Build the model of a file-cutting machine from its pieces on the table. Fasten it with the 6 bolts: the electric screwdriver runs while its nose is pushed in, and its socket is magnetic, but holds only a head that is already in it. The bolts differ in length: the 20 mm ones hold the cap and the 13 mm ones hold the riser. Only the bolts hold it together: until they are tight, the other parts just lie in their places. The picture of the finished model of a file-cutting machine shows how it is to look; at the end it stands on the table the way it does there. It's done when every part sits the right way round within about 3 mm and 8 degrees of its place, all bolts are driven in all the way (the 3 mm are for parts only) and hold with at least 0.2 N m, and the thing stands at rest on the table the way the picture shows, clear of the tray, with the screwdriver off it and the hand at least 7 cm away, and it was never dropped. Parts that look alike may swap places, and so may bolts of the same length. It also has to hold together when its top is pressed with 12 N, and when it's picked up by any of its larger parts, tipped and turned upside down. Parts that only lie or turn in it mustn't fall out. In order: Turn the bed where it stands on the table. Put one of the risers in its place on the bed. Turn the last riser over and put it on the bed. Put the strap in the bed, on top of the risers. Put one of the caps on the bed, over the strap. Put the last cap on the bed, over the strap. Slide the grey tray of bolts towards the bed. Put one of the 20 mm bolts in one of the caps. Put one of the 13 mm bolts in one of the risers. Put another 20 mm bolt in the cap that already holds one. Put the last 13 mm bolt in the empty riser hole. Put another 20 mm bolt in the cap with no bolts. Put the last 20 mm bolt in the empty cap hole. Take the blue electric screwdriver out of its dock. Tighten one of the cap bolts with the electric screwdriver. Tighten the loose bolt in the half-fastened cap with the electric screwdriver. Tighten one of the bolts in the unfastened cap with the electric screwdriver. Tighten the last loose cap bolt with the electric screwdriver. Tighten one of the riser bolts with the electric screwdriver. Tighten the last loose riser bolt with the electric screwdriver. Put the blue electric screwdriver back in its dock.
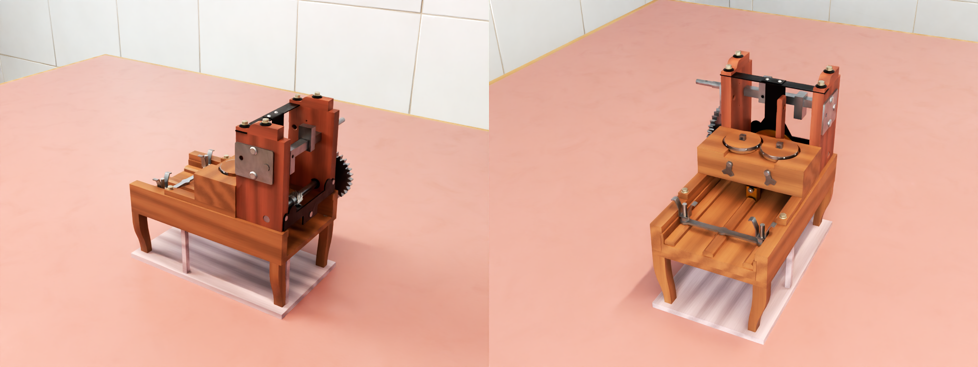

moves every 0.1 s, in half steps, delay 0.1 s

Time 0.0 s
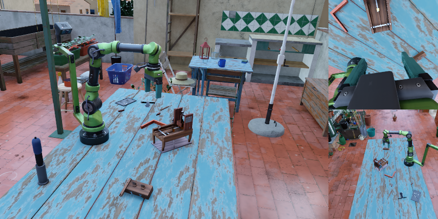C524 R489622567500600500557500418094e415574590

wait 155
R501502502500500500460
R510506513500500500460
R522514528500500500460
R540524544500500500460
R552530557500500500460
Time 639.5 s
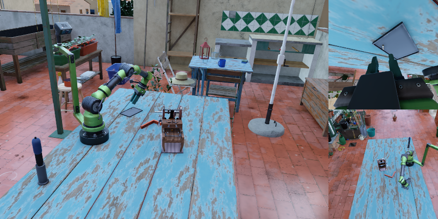C524 R446691705449584483540505408030e444613648

R493518499477512538500
R497528497483506522500
R499532498493502509500
R499520498
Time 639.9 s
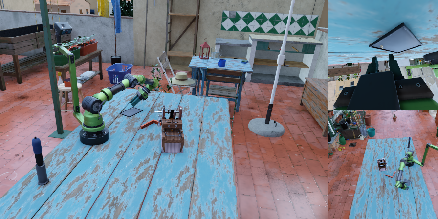C524 R445695705430567476533500406030e449632653

hold
hold
hold
hold
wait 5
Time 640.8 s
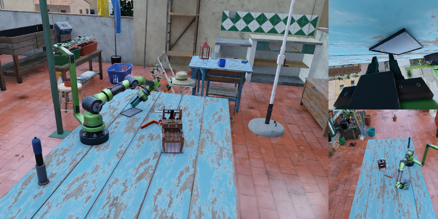C524 R445696704430567476533500405030e450634653

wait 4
R500502500500500500484
R498504501
R498506501
R498512501498498501500
R499514498
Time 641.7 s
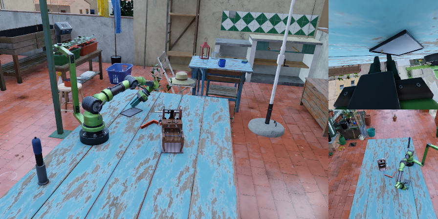C524 R445698704430567476533500406014e449635654

R499514498500498500500
R500512500500498500500
R499510503
R500506500
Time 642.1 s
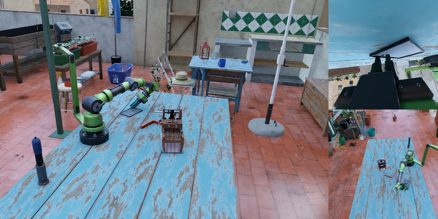C524 R444701704430566474534500406014e449638655

hold
R500502500
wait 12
R500500500500500500486
hold
hold
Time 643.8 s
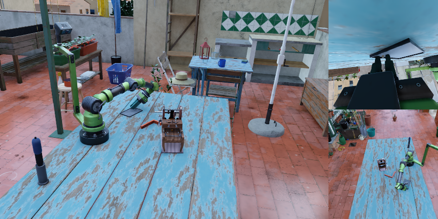C524 R444701704430566474534500406014e449638655

hold
hold
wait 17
R503490497
R509476490
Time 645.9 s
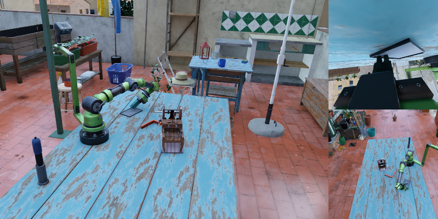C524 R444701704430566474534500406006e449638655

R522464474500500496500
R538460452501500491500
R554458437501502482500
R560458430502504473500
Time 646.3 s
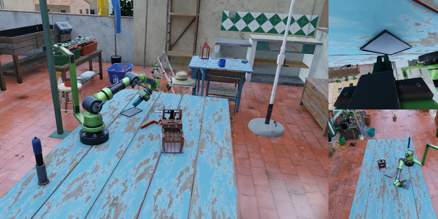C524 R451693696433570475534499406006e451628650

R561456427503504466500
R561456427504504464500e484406435
R561458427504504464500
R561458427504504464500
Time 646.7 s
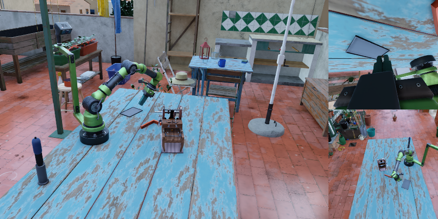C524 R464683680453586480529494405006e450606636

R562458429504504464500
R562458431504504464500
R563458428506506463500
R563460428507506465500
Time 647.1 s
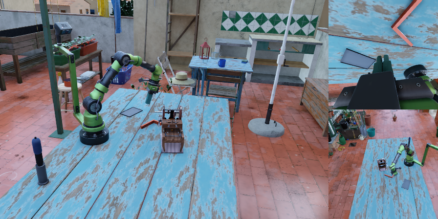C524 R478674664478596485523490403006e442590623

R563460428507506465500
R563460428509506464500
R563460428509506464500
R564458426509506464500
